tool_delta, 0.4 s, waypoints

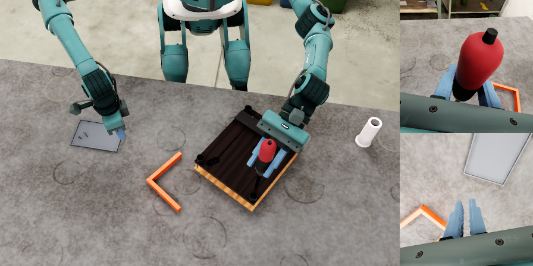R -222 975 628, 11 99 -2, -34 6 94, 10. L 139 816 432, -55 50 -67, -78 -1 63, 34. Base. Camera 1830, 0 84 54, 100 0 0

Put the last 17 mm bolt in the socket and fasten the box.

R547541506508494560500 L500500499500500500476 B500500500
